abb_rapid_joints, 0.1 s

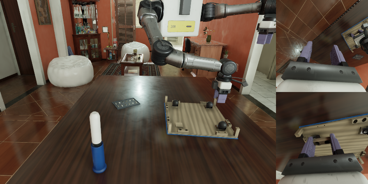R joints 56 11 -82 77 -123 83 2, 507 6 90, 0 0 -100, 90 -44 0, 46. L joints 102 61 -103 117 94 -86 -110, 453 299 368, 0 0 -100, 26 -97 0, 55. Torso joints 428. Base. Camera 1127 -677 466, -87 31 -39, 33 94 1
T_ROB_R: MoveAbsJ [55.8,10.9,-82.4,76.8,-122.6,83.3,1.6], vmax, fine, tool0;
T_ROB_R: g_MoveTo 45.7;
T_ROB_L: MoveAbsJ [102.2,61.4,-102.6,117.5,94.5,-85.9,-109.8], vmax, fine, tool0;
T_ROB_L: g_MoveTo 55.3;
Set_torso [427.6];
Set_base [0.0,0.0,0.0];

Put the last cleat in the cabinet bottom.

T_ROB_R: MoveAbsJ [54.4,8.1,-83.5,70.9,-123.9,79.8,-0.6], vmax, fine, tool0;
T_ROB_R: g_MoveTo 35.8;
T_ROB_L: MoveAbsJ [102.1,61.4,-102.6,117.5,94.5,-85.8,-109.8], vmax, fine, tool0;
